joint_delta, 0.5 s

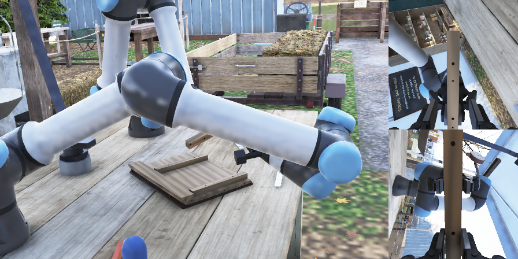R joints 9 64 44 -4 49 59, 556 -44 200, -79 54 29, 8 -38 92, 18. L joints 38 25 132 230 93 76, 454 -39 211, 79 -54 -30, -9 38 -92, 40. Camera 804 -1100 524, -32 90 -30, 95 32 -5

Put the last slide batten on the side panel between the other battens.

R500500500500500501484 L496512485497491498500
